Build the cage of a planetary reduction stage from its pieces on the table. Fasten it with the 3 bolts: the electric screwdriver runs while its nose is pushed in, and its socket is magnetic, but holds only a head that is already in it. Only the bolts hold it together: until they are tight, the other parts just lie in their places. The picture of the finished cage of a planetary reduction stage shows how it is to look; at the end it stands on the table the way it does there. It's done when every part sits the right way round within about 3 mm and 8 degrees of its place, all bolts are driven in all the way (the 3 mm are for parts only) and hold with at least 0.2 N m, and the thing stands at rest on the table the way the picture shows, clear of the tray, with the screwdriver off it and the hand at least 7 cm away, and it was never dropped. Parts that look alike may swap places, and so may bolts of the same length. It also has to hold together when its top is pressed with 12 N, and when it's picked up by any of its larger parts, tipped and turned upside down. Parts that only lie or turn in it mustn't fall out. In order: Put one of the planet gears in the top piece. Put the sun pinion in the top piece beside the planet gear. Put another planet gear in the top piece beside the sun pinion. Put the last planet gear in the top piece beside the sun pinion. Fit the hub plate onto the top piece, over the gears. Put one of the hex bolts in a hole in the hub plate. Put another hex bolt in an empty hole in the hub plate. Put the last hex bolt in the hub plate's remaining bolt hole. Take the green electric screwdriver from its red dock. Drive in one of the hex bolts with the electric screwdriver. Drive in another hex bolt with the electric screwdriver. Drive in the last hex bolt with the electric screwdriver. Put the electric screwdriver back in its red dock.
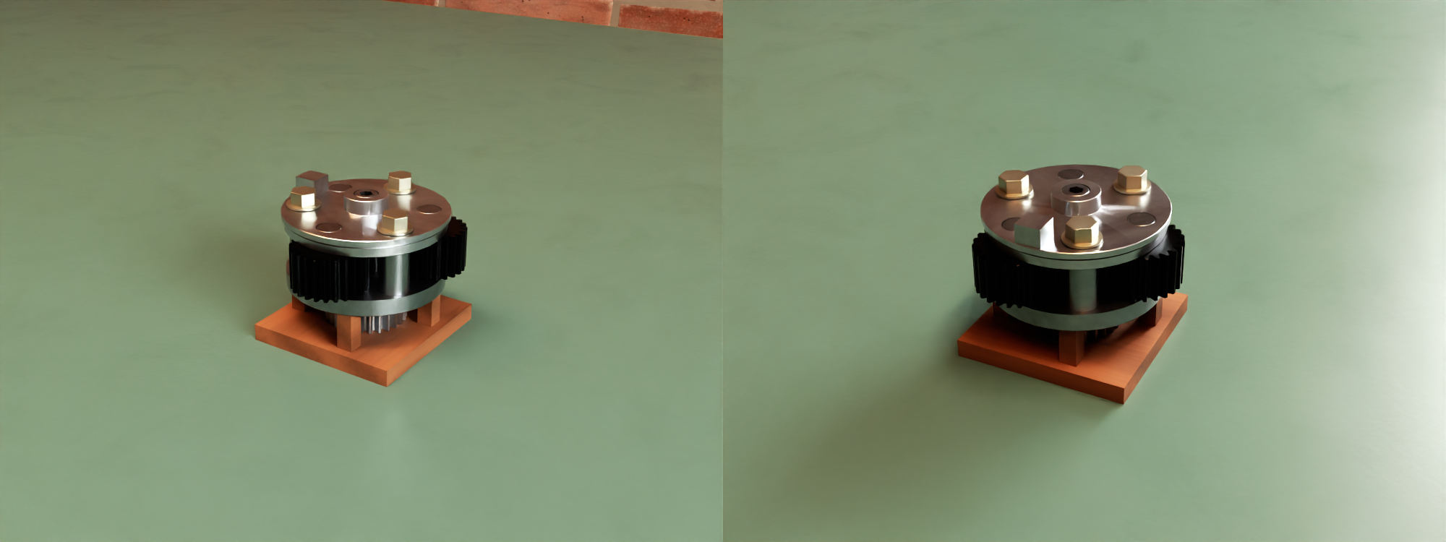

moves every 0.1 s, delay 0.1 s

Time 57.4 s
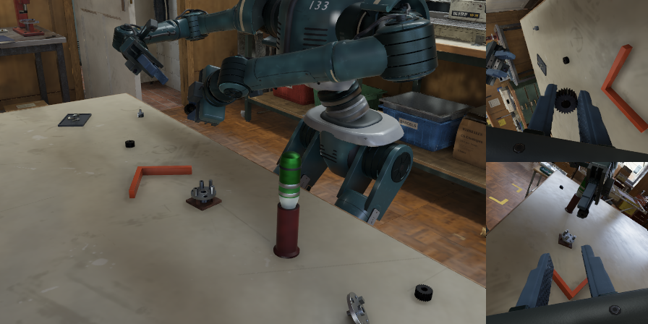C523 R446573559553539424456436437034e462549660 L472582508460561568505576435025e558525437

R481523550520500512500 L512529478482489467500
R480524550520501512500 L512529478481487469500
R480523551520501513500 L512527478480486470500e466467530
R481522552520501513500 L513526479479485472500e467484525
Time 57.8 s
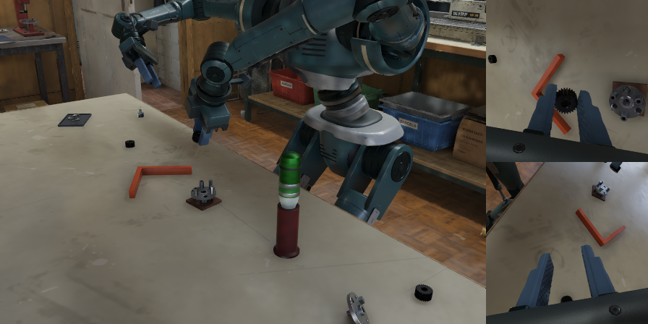C523 R438583581542568440465451420034e468534666 L478594498485590541547543423025e545507448

R481522551520501513500 L512526480479485475500e469500520
R480522552520501513500 L511526483481487480500e473510515
R480521552520501513500 L508523488486491485500e479514510
R479520552520501513500 L505519493491494491500e485515505
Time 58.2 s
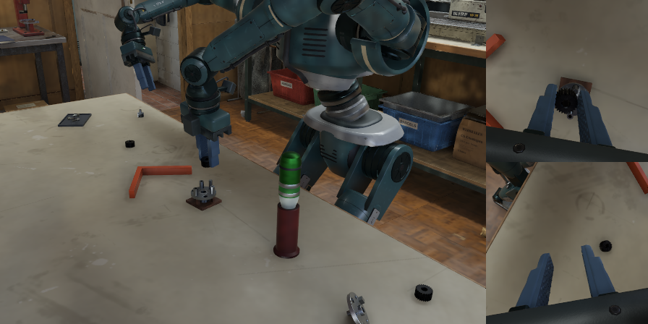C523 R431591601529586459471467410034e471525667 L482603491507598516567507426025e536508454

R479520552520501514500 L502514497496497496500
R480521552519502513500 L500508500e497509498
R481519549518502513500 L500503500
R484519541515501511500 L500501500
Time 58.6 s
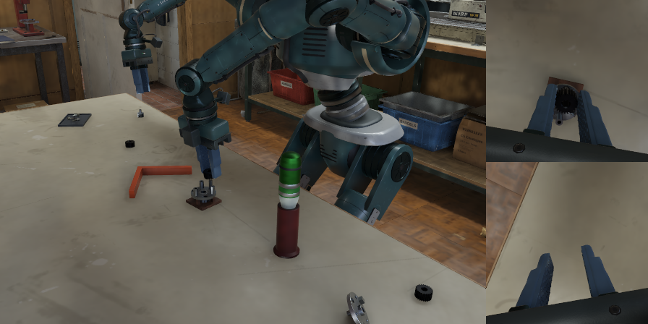C523 R421601626509599489473491404034e475515667 L482608490512599511570499429025e532513455

R488520530511500508500
R492518519508500505500
R497513508
R499507502501501501500
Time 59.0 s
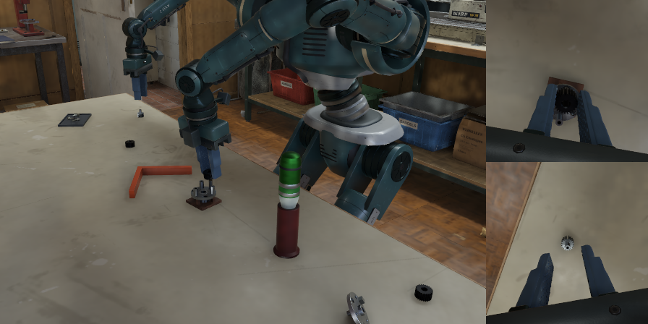C523 R418608635501600501473501404034e474515667 L482608490512599511570499429025e532514455

hold
hold
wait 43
L500501500e501504498
L500502499
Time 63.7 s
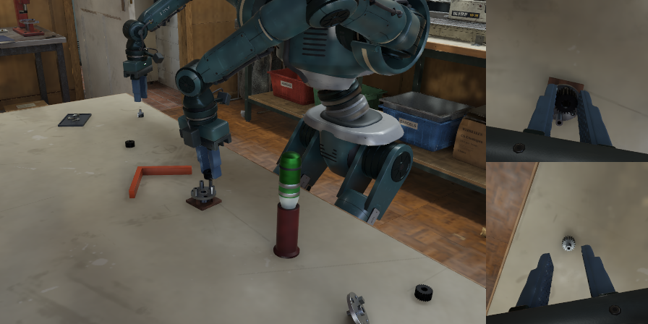C523 R418608635501600500472501404034e474516666 L482608490512599511570499429025e532514454

L500502499500501500500e502508496
L499502499
L500503500
L500502500
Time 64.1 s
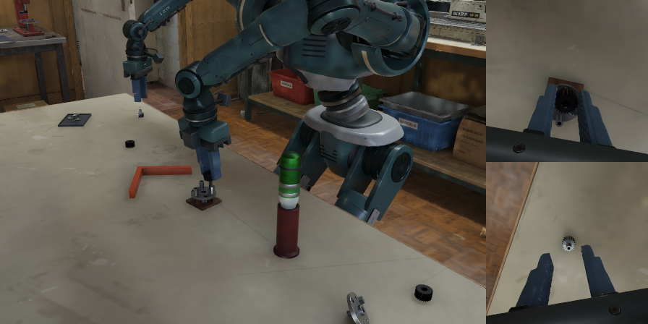C523 R418608635501600500472501404034e474516666 L482609489512599511570499428025e533517453

L500502500
L500503500
L500503500
L500500500
